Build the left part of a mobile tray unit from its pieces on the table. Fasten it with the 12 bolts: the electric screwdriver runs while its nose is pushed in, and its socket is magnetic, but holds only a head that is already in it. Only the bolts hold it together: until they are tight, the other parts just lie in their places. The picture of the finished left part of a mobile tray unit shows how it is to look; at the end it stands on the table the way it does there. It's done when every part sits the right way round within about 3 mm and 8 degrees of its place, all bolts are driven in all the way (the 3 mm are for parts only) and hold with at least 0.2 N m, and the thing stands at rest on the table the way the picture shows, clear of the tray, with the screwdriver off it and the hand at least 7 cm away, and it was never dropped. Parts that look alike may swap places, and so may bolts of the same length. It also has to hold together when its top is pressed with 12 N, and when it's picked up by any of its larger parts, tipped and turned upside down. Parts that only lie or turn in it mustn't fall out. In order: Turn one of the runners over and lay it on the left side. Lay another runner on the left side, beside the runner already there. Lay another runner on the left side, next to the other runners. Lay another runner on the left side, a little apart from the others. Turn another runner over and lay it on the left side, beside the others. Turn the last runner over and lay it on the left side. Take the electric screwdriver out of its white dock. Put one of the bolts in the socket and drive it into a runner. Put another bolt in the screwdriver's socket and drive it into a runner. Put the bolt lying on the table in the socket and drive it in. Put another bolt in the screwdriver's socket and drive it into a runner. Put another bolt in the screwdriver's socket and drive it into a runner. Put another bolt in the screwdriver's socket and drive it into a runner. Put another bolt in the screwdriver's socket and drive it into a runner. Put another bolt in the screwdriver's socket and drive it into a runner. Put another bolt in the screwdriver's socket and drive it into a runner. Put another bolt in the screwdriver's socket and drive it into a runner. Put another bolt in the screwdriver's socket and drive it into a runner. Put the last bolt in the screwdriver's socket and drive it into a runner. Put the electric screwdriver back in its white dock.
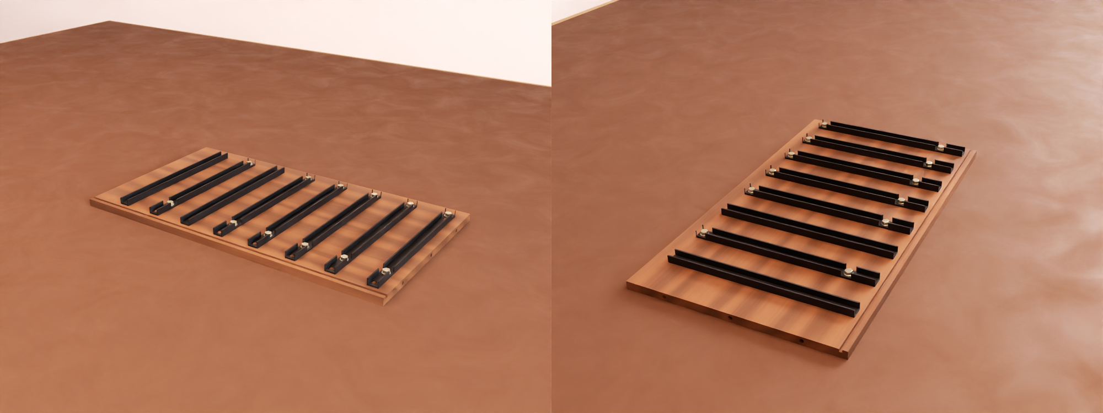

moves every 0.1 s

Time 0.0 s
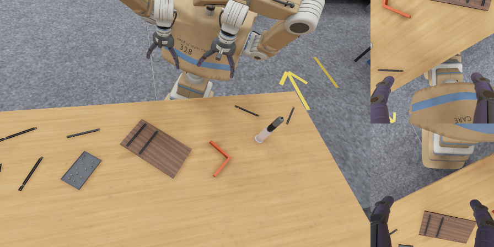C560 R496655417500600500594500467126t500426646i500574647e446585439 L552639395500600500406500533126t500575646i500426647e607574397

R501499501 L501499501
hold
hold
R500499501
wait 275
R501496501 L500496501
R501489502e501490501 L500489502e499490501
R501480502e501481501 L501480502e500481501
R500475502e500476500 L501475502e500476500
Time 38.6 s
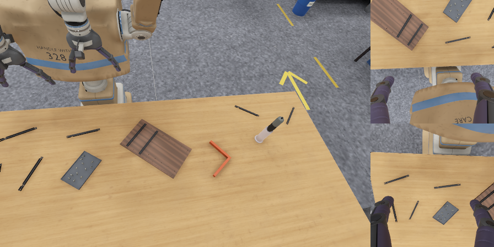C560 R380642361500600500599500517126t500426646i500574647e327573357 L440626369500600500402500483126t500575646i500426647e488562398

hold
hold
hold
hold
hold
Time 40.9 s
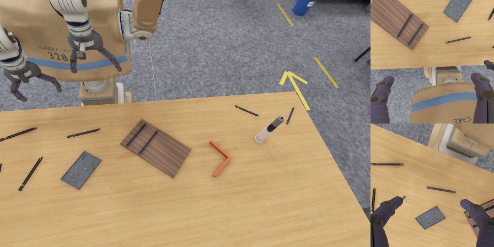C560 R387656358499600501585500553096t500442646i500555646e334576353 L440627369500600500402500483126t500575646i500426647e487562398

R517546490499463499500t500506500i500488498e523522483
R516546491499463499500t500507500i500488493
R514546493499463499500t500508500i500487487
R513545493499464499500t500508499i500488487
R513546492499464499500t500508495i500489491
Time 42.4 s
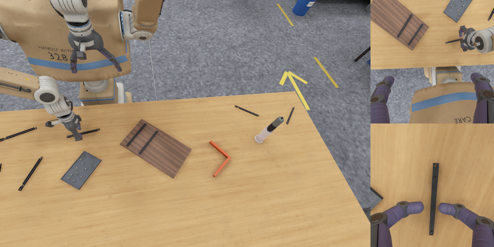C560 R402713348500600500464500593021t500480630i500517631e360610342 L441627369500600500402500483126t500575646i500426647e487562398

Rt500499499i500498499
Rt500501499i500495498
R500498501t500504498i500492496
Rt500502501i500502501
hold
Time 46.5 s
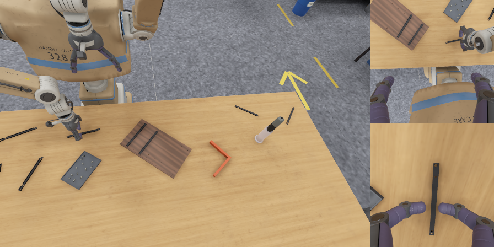C560 R402714348500600500465500594018t500482630i500517631e360610342 L441627369500600500402500483126t500575646i500426647e487562398

R498513504
R498510503
R499505501
hold
hold
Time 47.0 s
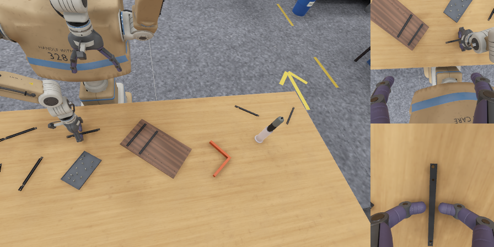C560 R401719349500600500466500594018t500482630i500517631e361614342 L441627369500600500402500483126t500575646i500426647e487562398

R499499501t500504500i500498500
Rt500506500i500495500
Rt500506500
Ri500495500
Rt500503500i500495500
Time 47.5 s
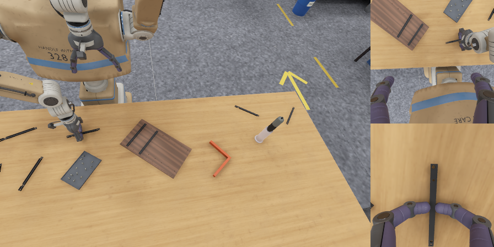C560 R401719349500600500466500594006t500489631i500511631e361614342 L441627369500600500402500483126t500575646i500426647e487562398

Rt500503500i500495500
Rt500499499i500499499
Rt500501498i500496497
Rt500502497i500495496
Rt500503498i500495498
Ri500495498
Rt500504498i500494497
Ri500493497
Rt500505497i500493496
hold
hold
hold
hold
hold
hold
hold
Ri500492496
hold
hold
hold
hold
Rt500505498
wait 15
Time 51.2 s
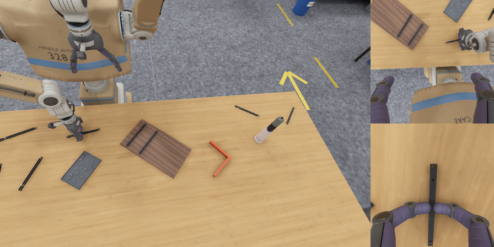C560 R401719349500600500466500594004t500489630i500510630e361614342 L441627369500600500402500483126t500575646i500426647e487562398

R500496501 L499502500501498502500t500491500i500510500
R499487501 L497509495503494507500t500488500i500512500e515510490
R498476500500501500500 L495516491505489512500t500489500i500511500e526517486
R497468499500504500500 L494520488507486516500t500492500i500511500e534523484
R495463498500508500500t500505497 L494522487508484519500t500494500i500511500
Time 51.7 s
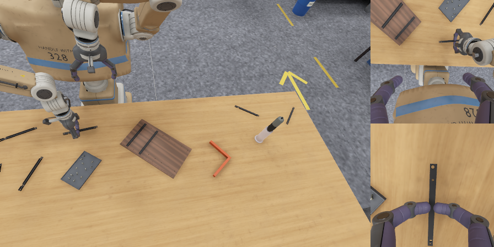C560 R401708349500600499470501595004t500489630i500510630e358608342 L438634364481598506407484466100t500559647i500443647e496568393

R492459497500515500500e484471504 L493523488508484520500t500495500i500511500
R489459495500519500500 L493523488508484519500t500494500i500511500
R488459495500521500500 L492523488508484519500t500493500i500511496
R488463495501520500500 L492524488508484519500t500492499i500511491
R490471496501516501500 L492525487509484519500t500492500i500513485
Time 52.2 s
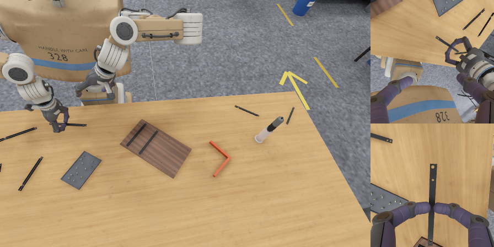C560 R396688345501600499503501600004t500489630i500510630e348594344 L434647357447584509430463439070t500549646i500462641e515590386

R494481497501510501500 L493525487511485518500t500492497i500511488
R497490499500505500500 L494527488512486518500t500492494i500510493
L494528489513487519500t500492490i500503497
L495528489514488519500t500488487i500504499
L495528489515489519500t500490490
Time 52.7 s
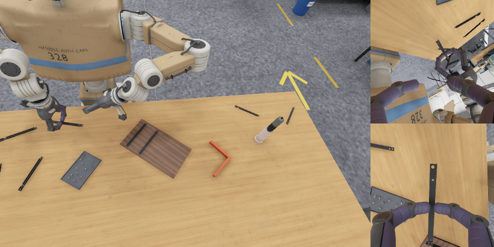C560 R395685345500600499509501600004t500489630i500510630e345591345 L431661351420560510461461417043t500532633i500473631e526614386

L495527489515490518500t500492495
L494527490516491518500t500495498
L493527490517492518500t500504504i500505498
L493527491518494518500t500498501i500513495
L493527493518495517500t500498499i500500501
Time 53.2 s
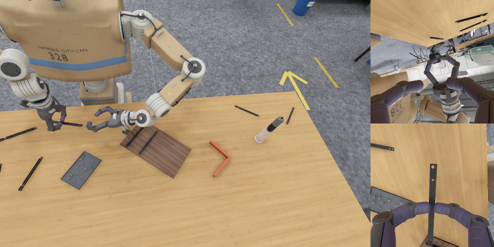C560 R395685345500600499509501600004t500489630i500510630e345591345 L428675345404527511483479404030t500528632i500482628e527637387

L490527494518495517500
L483527494518496517500
L475522496515497514500
L466512500509497508500
L462505504504498504500i500502499
